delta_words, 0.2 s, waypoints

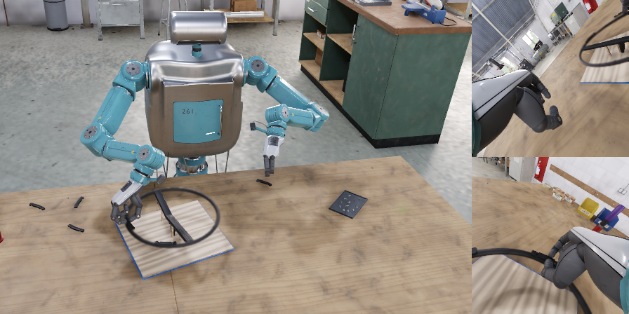R -290 994 1198, 12 96 -26, -89 -1 -45, 0, tips 18 36 106, 19 58 107, 6 45 63. L 154 920 1393, -3 97 -26, 10 26 96, 11, tips 18 -28 107, 17 -66 108, 6 -44 74. Base. Camera 1093, 3 52 85, 100 -5 0

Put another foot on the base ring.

R down 5 near 1 tipaway 0 open 1t501505497i501495498m500500501 L right 0t500499500i500500500m500500499
